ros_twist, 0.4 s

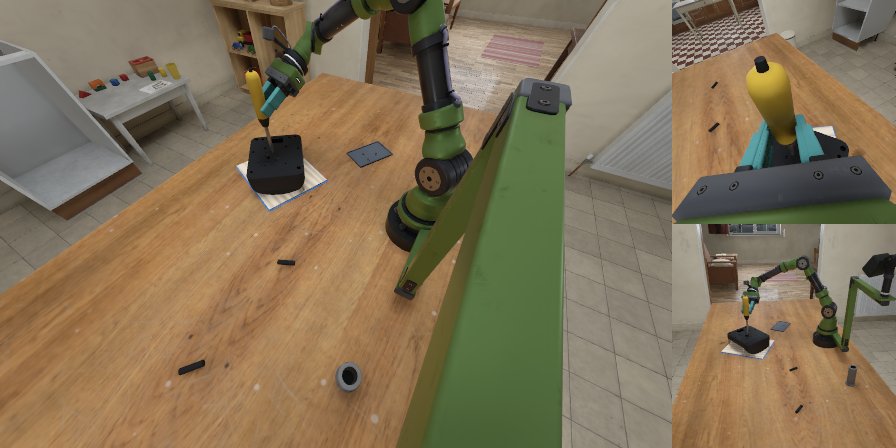R 484 6 234, 29 80 -53, 94 -34 0, 33. Camera 16 436 537, 29 -51 -81, -87 -49 0

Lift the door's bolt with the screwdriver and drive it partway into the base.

twist: {linear: {x: -0.055, y: 0.006, z: 0.005}, angular: {x: 0.00, y: 0.00, z: 0.00}}
gripper: {position: 0.000}
